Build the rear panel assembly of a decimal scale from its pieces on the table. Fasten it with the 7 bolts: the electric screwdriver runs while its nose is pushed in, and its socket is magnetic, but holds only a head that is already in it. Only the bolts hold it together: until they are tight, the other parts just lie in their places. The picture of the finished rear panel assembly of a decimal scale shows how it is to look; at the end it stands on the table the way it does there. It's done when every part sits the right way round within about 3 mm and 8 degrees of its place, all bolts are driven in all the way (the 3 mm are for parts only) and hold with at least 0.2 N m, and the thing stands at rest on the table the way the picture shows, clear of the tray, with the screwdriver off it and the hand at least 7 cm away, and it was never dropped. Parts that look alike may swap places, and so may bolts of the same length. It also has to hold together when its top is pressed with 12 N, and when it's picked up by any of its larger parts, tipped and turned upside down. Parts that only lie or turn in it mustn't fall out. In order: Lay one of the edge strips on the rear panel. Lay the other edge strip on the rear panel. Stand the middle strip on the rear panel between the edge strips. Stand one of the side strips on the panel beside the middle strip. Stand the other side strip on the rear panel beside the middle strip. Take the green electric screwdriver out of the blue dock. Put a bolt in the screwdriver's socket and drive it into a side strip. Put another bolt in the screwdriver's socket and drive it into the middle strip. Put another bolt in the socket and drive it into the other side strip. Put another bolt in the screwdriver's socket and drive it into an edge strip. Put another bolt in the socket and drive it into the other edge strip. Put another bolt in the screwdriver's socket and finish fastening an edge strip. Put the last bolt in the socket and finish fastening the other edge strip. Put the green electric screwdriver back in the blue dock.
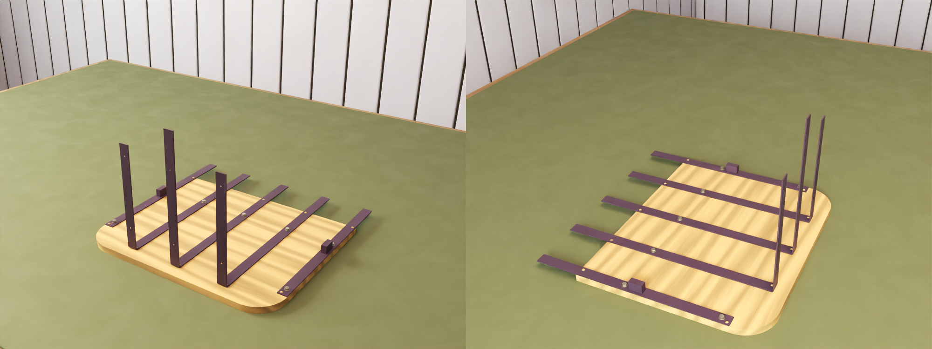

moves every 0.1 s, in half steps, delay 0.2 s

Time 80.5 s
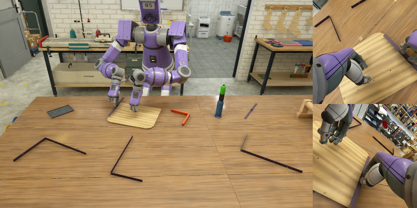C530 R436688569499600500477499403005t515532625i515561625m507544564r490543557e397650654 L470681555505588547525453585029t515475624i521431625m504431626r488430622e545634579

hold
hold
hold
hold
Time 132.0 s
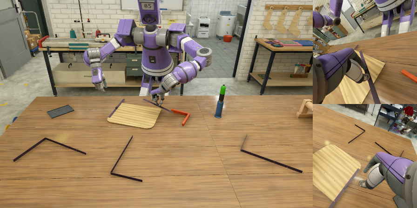C530 R424652559526594524496526403016t515525624i515569625m507543574r490540566e388633634 L508673552500600500571500430005t515467624i516439626m507455564r490457557e576604576

R545526495503502497500 L497512500499538499500e462502484
R548526495503504497500 L497508500499536499500
R555528494503504497500 L500502500500538500500
R560530493503502497500 L500502500500538500500
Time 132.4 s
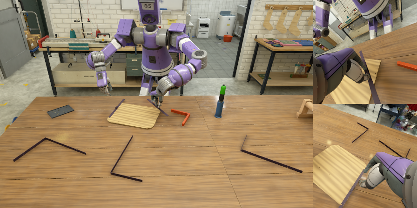C530 R432657558528592527495529405016t515525624i515569625m507543574r490540566e392636631 L508676552500600500549500413005t515467624i516439626m507455564r490457557e568606573

R561532494503502497500 L499500501500536500500
R565534495 L499498501499536499500e468492490
R565536495501504499500 L500498500499538499500
R568540495503504497500 L499500501500538500500
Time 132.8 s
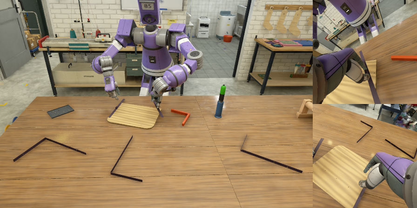C530 R445664556531591529494532405016t515525624i515569625m507543574r490540566e399640627 L507677551500600500523500403005t515467624i516439626m507455564r490457557e561607570

R565544495506504497500 L500506503501536499500
R562546495507504496500 L501512501500536500500
R554550495510502493500 L500522500499534499500
R534550498513502493500 L500534500499526499500
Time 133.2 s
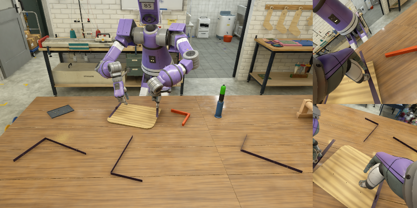C530 R459672555533590530492535406016t515525624i515569625m507543574r490540566e407645624 L507677551500600500496500400005t515467624i516439626m507455564r490457557e555606569

R517544500514502495500 L499540501500516500500
R504528501 L499528501500508500500
R500510500501500499500 L500510500
hold
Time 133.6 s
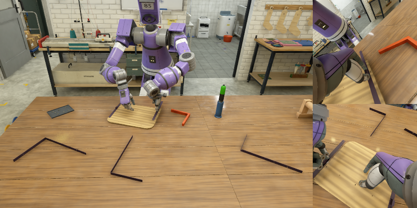C530 R467682555537585538492544410016t515525624i515569625m507543574r490540566e414648622 L507684551500600500476500403005t515467624i516439626m507455564r490457557e550609569

hold
L500500500
hold
hold
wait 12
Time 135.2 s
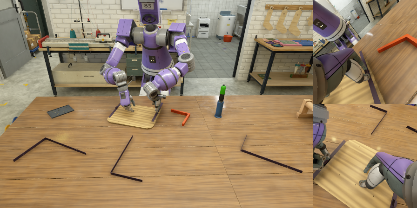C530 R467683555538584539493544411016t515525624i515569625m507543574r490540566e414648623 L507685551500600499475499403005t515467624i516439626m507455564r490457557e550610569

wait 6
L501506499503500500500e493498498
L503516497506498497500
L501520496506498497500
L501516499
L501508499
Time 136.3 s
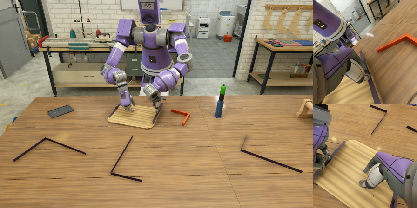C530 R467683555538584539493544411016t515525624i515569625m507543574r490540566e414648623 L508687551501600502476502403005t515467624i516439626m507455564r490457557e548611569

hold
hold
Lt501494499
hold
hold
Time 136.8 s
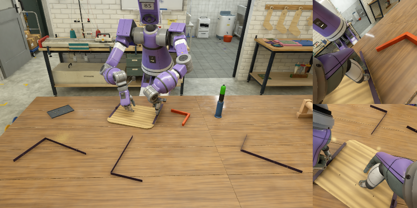C530 R467683555538584539493544411016t515525624i515569625m507543574r490540566e414648623 L508689551501600503476503403005t515467624i516439626m507455564r490457557e547612569

Lt500493498
hold
hold
hold
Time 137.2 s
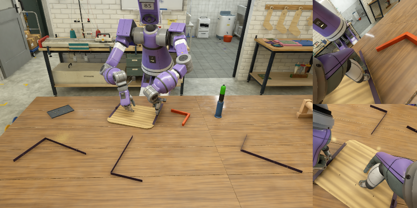C530 R467683555538584539493544411016t515525624i515569625m507543574r490540566e414648623 L508689551501600503476503403006t515468625i516439625m507455564r490457557e547612569

Lt501493498
hold
hold
hold
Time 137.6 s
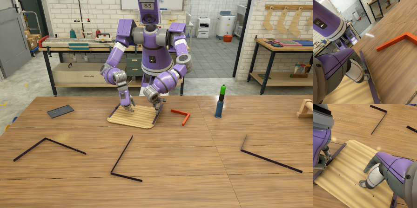C530 R467683555538584539493544411016t515525624i515569625m507543574r490540566e414648623 L508689551501600503476503403005t515468624i516439625m507455564r490457557e547612569

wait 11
L499500501
L497502500500498497500
L497504500499498496500
L499506501
L500504500
